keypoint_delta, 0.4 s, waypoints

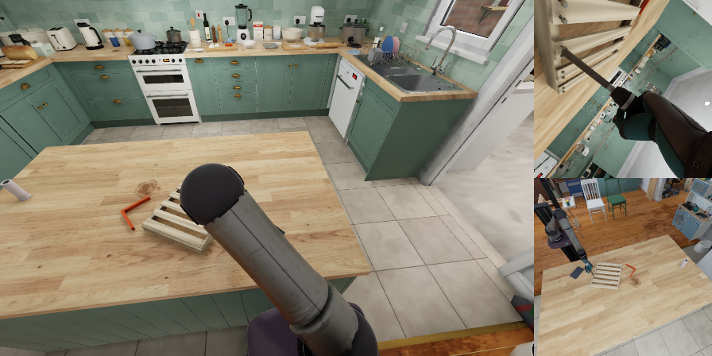R -168 613 603, 39 12 91, -92 14 37, 0, tips 35 64 102, 20 38 67, 5 37 67, -10 33 63, -22 32 60. Base. Camera 806, 0 71 71, 100 0 0

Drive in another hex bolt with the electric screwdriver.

R499504499499501500499500500t500501500i501508490m500510492r499510492l500510487 B500500500
